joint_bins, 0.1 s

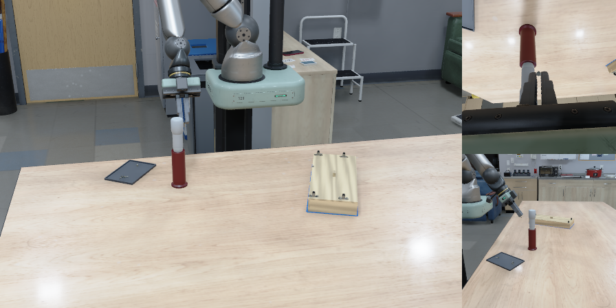R joints 96 37 56 138 24 -5 103, 401 -248 180, 59 0 -81, 1 100 0, 6. Torso joints 564. Base. Camera 2040 -420 771, -90 17 -39, 19 98 0

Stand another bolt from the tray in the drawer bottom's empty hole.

107 120 115 124 131 139 128 0 128 128 128 128
